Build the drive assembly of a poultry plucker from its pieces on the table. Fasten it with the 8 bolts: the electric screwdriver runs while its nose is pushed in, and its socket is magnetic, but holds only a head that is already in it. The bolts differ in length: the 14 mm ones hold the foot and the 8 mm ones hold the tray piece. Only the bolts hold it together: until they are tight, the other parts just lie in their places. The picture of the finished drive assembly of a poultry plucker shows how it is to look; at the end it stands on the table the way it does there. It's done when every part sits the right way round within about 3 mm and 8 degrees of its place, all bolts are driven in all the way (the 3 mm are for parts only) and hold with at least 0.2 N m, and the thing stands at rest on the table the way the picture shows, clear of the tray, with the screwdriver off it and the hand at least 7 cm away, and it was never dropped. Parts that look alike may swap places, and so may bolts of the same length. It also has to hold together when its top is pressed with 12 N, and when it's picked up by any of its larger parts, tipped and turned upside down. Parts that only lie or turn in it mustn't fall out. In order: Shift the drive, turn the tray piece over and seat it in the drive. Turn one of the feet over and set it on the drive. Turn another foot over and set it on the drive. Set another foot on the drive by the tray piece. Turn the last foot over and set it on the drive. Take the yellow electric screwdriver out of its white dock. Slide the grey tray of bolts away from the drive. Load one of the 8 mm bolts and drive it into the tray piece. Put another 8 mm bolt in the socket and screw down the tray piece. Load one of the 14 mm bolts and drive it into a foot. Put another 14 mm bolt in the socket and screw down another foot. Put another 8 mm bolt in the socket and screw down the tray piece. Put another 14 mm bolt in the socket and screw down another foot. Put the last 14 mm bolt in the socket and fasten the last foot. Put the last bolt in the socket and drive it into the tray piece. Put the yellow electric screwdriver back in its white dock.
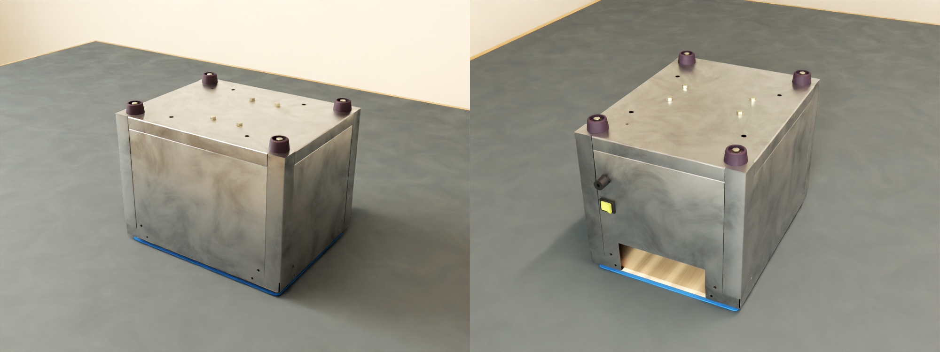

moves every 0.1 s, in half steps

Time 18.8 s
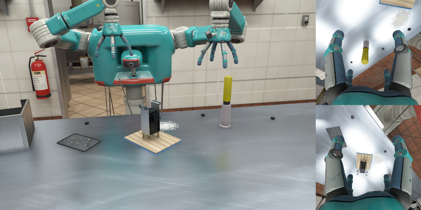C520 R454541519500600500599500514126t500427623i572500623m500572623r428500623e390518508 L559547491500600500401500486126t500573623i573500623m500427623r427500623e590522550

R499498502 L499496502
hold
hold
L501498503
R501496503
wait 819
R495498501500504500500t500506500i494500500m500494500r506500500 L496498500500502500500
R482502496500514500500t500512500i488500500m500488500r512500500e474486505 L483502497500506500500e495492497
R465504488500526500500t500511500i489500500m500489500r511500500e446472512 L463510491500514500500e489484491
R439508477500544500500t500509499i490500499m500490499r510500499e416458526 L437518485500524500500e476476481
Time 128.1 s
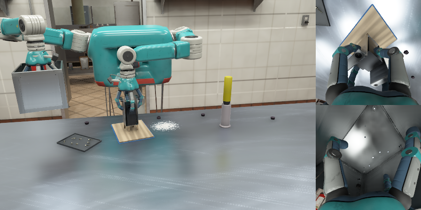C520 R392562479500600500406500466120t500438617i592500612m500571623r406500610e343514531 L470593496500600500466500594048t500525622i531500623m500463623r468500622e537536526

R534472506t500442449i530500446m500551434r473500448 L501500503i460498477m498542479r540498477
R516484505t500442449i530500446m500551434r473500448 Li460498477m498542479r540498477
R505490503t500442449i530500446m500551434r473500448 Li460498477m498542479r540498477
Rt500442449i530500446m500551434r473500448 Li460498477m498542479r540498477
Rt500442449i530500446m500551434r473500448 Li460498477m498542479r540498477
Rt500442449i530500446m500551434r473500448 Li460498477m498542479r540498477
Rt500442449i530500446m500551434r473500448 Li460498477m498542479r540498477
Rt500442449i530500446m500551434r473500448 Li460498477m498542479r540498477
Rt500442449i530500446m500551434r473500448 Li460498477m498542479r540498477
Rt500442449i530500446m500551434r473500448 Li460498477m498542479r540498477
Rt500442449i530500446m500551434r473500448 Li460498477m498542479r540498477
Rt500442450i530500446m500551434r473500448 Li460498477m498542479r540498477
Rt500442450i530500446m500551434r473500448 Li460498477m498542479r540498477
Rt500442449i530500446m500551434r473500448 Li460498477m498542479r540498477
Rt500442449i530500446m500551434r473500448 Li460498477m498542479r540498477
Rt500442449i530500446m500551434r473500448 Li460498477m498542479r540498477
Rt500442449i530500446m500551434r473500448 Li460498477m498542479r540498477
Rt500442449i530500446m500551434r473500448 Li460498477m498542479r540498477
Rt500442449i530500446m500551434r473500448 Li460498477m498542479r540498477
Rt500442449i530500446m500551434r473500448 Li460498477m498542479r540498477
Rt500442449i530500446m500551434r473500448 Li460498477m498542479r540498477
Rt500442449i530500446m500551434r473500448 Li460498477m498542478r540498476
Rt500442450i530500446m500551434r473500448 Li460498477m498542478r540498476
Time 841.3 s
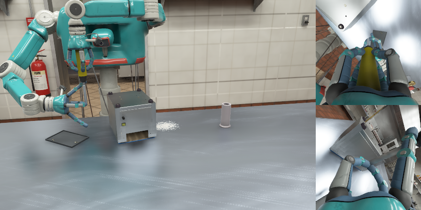C520 R428587490599507514515480403000t500496611i591500613m500504612r413500616e331562536 L428550490500600500543500410025t500519622i519500623m500480622r481500623e491496525

Rt500498500m500502500 Lt498473483i465502474m493536473r539502469
Rt500496500m500504500 Lt498473482i465502474m493536473r539502469
Rt500496500m500505500 L501496503t498473482i465502474m493536473r539502469
Lt498473482i465502474m493536473r539502469
Rm500504500 Lt498473482i465502474m493536473r539502469
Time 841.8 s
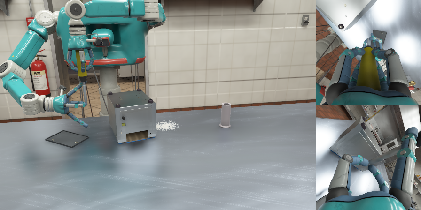C520 R428587490599507514515480403004t500491612i591500613m500508611r413500616e331562536 L428550490500600500543500410025t500519622i519500623m500480622r481500623e491496525

Rr499500499 Lt498473482i465502474m493536473r539502469
R493496500i502500498m500501500r497500498 L501492503t498473482i465502474m493536473r539502469
R484496500t500497500i503500498m500503500r496500497 L505488503t498473482i465502474m493536473r539502469
R475500494493500507500t500493500i504500497m500506500r494500496 L512478507t498473482i465502474m493536473r539502469
R471504487484498518500r495500496 L522468514t498473482i465502474m493536473r539502469
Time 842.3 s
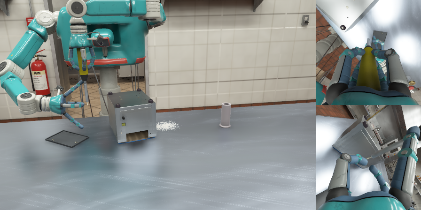C520 R424588488598511514516477404014t500487612i594500611m500513611r408500612e329561536 L430548491500600500543500410025t500519622i519500623m500480622r481500623e492496525

R477514476469492535500i503500497r495500496 L536454522t498473482i465502474m493536473r539502469
R487524468454486552500 L548446532t498473482i465502474m493536473r539502469
R496528465446480561500i503500497 L564452541t498473482i465502474m493536473r539502469
R499532464445474567500i502500498r499500499e524410426 L573464549t498473482i465502474m493536473r539502469
R500534465447468571500 L582478555t498473482i465502474m493536473r539502469e591498516
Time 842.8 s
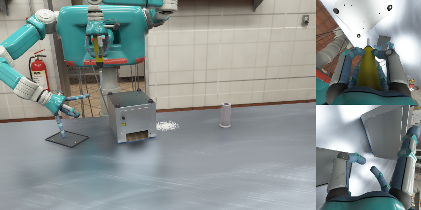C520 R421597479575565513551456426019t500484612i593500611m500516611r404500609e329544522 L446538501500600500543500410025t500519622i519500623m500480622r481500623e510489527

R500536465452462571500 L588490556t498473482i465502474m493536473r539502469
R504540467460458574500i502500498r499500499 L592496556t498473482i465502474m493536473r539502469
R504546467465456572500 L590498555t498473482i465502474m493536473r539502469
R503546469471456567500i502500498 L589496554t498473482i465502474m493536473r539502468
R503546476481460558500i504500496 L583498553t498473482i465502474m493536473r539502468
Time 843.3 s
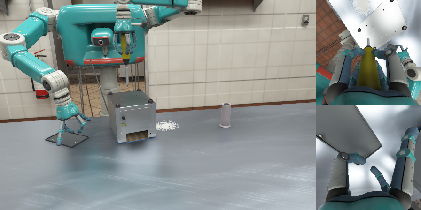C520 R420611470516599504594486468019t500484612i591500613m500516611r405500610e355530508 L470538515500600500543500410025t500519622i519500623m500480622r481500623e536490536

R502540485488472542500 L566502545t498473482i465503474m493536473r539502469
R501534494493484524500 L549508535t498473482i465503474m493536473r539502469
R498528499496494510500 L525508520t498473482i465503474m493536473r539502469
R499522502 L508506510t498473482i465503474m493536473r539502469
R499512502 L500502504501500498500t498473482i465503474m493536473r539502469
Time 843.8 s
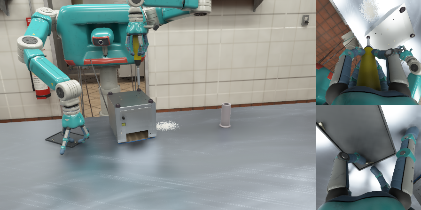C520 R420619468500600501598500478019t500484612i592500612m500516611r405500610e370533510 L480540521500600500543500410025t500519622i519500623m500480622r481500623e548492543

R498502503 L499498502t498473482i465503474m493536473r539502469
R495498504 Lt498473482i465503474m493536473r539502469
R492496505 Lt498473482i465503474m493536473r539502469
R490496505 Lt498473482i465503474m493536473r539502469
R488496504 Lt498473482i465503474m493536473r539502469
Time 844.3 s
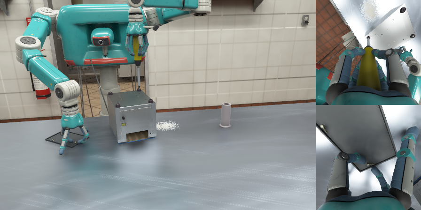C520 R419619468501600501598500478023t500484612i592500612m500520613r405500610e369533510 L480541520500600500543500410025t500519622i519500623m500480622r481500623e547492543

R485498505m500497498 Lt498473482i465503474m493536473r539502469
R484500507m500495498 Lt498473482i465503474m493536473r539502469
R482500506m500492497 Lt498473482i465503474m493536473r539502469
R482502506m500490496 Lt498473482i465503474m493536473r539502469
R482502506m500487494 Lt498473482i465503474m493536473r539502469
